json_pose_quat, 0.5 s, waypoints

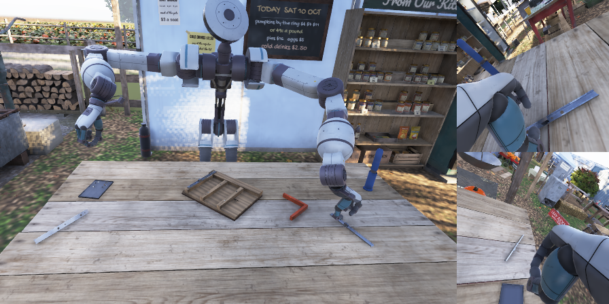R 568 -582 255, 0 0 -100, 86 -51 0, 0, tips 24 50 133, 28 67 135, 9 55 89. L 793 495 34, 0 0 -100, 39 -92 0, 26, tips 24 -26 133, 25 -91 135, 9 -54 93. Base. Camera 1658 -118 750, -90 10 -43, 9 100 5
{"right": {"position": [0.568, -0.582, 0.255], "rotation": [0.001, -0.868, -0.496, 0.000], "gripper": 0.000, "thumb": [0.024, 0.050, 0.133], "index": [0.028, 0.067, 0.135], "middle": [0.009, 0.055, 0.089]}, "left": {"position": [0.793, 0.495, 0.034], "rotation": [0.001, -0.980, -0.198, -0.001], "gripper": 0.026, "thumb": [0.024, -0.026, 0.133], "index": [0.025, -0.091, 0.135], "middle": [0.009, -0.054, 0.093]}, "base": [0.000, 0.000, 0.000]}

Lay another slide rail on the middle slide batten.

{"right": {"rotation": [0.000, -0.866, -0.499, -0.002], "thumb": [0.025, 0.051, 0.133], "index": [0.027, 0.066, 0.135], "middle": [0.009, 0.055, 0.088]}, "left": {"position": [0.811, 0.501, 0.026], "rotation": [0.001, -0.977, -0.214, -0.001], "gripper": 0.013, "thumb": [0.024, -0.033, 0.133], "index": [0.025, -0.084, 0.135]}, "base": [0.000, 0.000, -0.001]}
